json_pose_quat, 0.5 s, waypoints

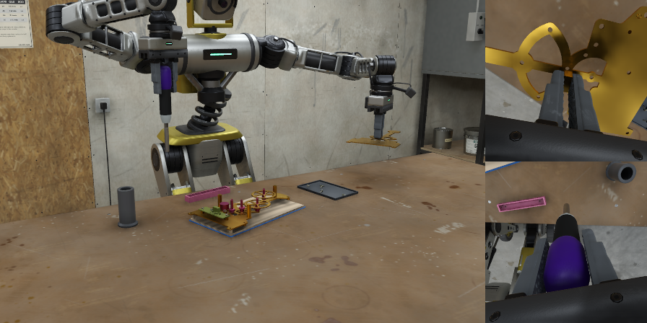R 391 -286 312, 0 0 -100, 26 -97 0, 34. L 419 390 135, 1 -2 -100, 51 -86 2, 7. Base. Camera 1567 -702 450, -85 46 -25, 47 88 -1
{"right": {"position": [0.391, -0.286, 0.312], "rotation": [0.000, 0.991, 0.130, 0.002], "gripper": 0.034}, "left": {"position": [0.419, 0.390, 0.135], "rotation": [0.012, 0.965, 0.262, -0.001], "gripper": 0.007}, "base": [0.000, 0.000, 0.000]}

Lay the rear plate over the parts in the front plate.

{"right": {"position": [0.375, -0.306, 0.312], "gripper": 0.000}, "left": {"position": [0.436, 0.370, 0.135], "rotation": [0.010, 0.966, 0.257, 0.004], "gripper": 0.000}, "base": [0.000, 0.000, -0.072]}
